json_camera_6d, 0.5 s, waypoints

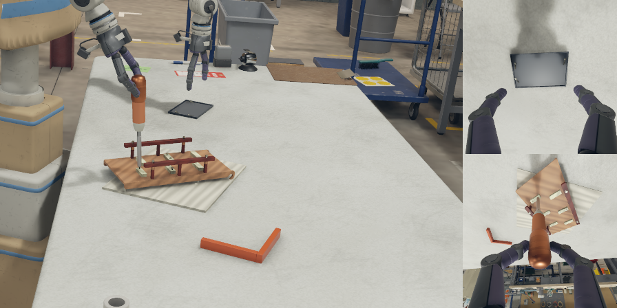R -215 -152 1738, 43 85 29, 13 -38 92, 29, tips 0 -24 145, 0 22 146. L -105 -226 2339, -9 93 36, 32 -31 90, 114, tips 0 66 146, 0 -65 147. Base. Camera 739, 9 -93 -36
{"right": {"position": [-0.215, -0.152, 1.738], "rotation": [-0.894, 0.356, 0.271, 0.127, -0.379, 0.917], "gripper": 0.029, "thumb": [0.000, -0.024, 0.145], "index": [0.000, 0.022, 0.146]}, "left": {"position": [-0.105, -0.226, 2.339], "rotation": [-0.943, -0.197, 0.268, 0.319, -0.312, 0.895], "gripper": 0.114, "thumb": [0.000, 0.066, 0.146], "index": [0.000, -0.065, 0.147]}, "base": [0.000, 0.000, 0.000]}

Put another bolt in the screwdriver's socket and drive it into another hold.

{"right": {"position": [-0.213, -0.154, 1.736], "rotation": [-0.894, 0.356, 0.271, 0.127, -0.379, 0.917], "gripper": 0.014, "thumb": [0.000, -0.001, 0.136], "index": [0.000, -0.012, 0.129]}, "left": {"position": [-0.105, -0.226, 2.338], "rotation": [-0.943, -0.197, 0.268, 0.319, -0.312, 0.895], "gripper": 0.114, "thumb": [0.000, 0.065, 0.146], "index": [0.000, -0.065, 0.147]}, "base": [0.000, 0.000, 0.000]}
